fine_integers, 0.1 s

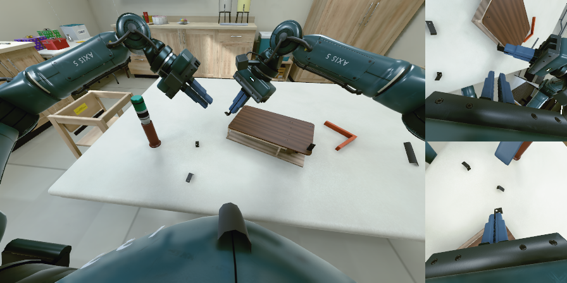R 513 -19 185, 1 47 -88, 69 64 35, 1. L 468 64 231, 0 -71 -70, -1 -70 71, 9. Base. Head 6 45. Camera 110 9 432, 70 7 -71, 10 -99 0
51343,-1911,18524,-10728,-26848,-6758,127,46754,6434,23128,23516,-73,31,935,0,0,0,1045,7844

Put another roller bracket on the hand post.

52665,-1962,17773,-14007,-25670,-5165,260,46772,6417,23102,23522,-70,20,968,-1,1,0,1073,7872
